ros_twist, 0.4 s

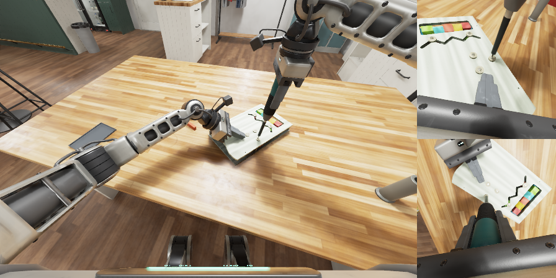R 462 -187 213, 1 1 -100, 99 -17 1, 34. L 469 -122 53, 0 -83 -56, -100 0 0, 0. Base. Head 0 50. Camera 116 0 452, 64 0 -76, 0 -100 0

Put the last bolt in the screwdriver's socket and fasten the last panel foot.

right_twist: {linear: {x: -0.005, y: 0.003, z: -0.003}, angular: {x: 0.00, y: 0.00, z: 0.00}}
right_gripper: {position: 0.000}
left_twist: {linear: {x: 0.000, y: 0.000, z: 0.000}, angular: {x: 0.00, y: 0.00, z: 0.00}}
left_gripper: {position: 0.000}
cmd_vel: {linear: {x: 0.000, y: 0.000}, angular: {z: 0.000}}
head: {pan: 0.00, tilt: 0.00}
